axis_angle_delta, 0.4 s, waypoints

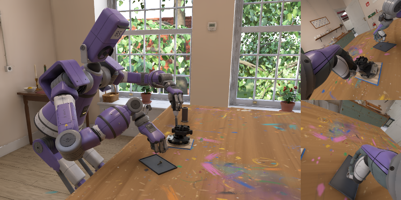R 522 -170 810, 6 20 -98, 89 -46 -4, 0, tips 17 36 106, 19 58 108, 6 43 74, -10 40 66. L 513 157 915, 21 -31 -93, -68 63 -36, 21, tips 15 -29 124, 23 -66 125, 6 -63 125, -10 -43 56. Base. Camera 816 -1068 1256, -34 91 -22, 94 34 -1

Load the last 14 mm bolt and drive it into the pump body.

right position: -0.4 -3.0 -1.6; rotation: -0.94 0.29 -0.17 11.7; thumb: 0.0 0.0 0.0; index: 0.0 0.0 0.0; middle: 0.0 0.0 0.0; ring: 0.0 0.0 0.0
left position: 0.0 0.0 0.1; gripper: 0.6; thumb: 0.4 -3.0 -1.2; index: -0.3 2.0 -0.7; middle: 0.0 1.0 -0.4; ring: 0.0 0.0 0.0
base: 0.0 0.0 0.0
